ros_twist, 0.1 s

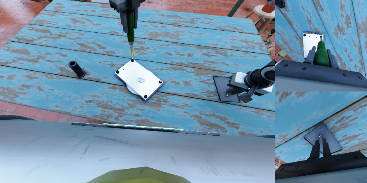R 344 -425 800, 15 -18 -97, 41 91 -10, 11. L 504 62 985, -1 -2 -100, 68 -73 1, 34. Base. Head 4 64. Camera 102 4 1233, 44 3 -90, 7 -100 0

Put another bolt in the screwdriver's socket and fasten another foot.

right_twist: {linear: {x: 0.000, y: 0.000, z: 0.000}, angular: {x: 0.00, y: 0.00, z: 0.00}}
right_gripper: {position: 0.011}
left_twist: {linear: {x: 0.002, y: 0.000, z: -0.011}, angular: {x: 0.00, y: 0.00, z: 0.00}}
left_gripper: {position: 0.000}
cmd_vel: {linear: {x: 0.000, y: 0.000}, angular: {z: 0.00}}
head: {pan: 0.00, tilt: 0.00}
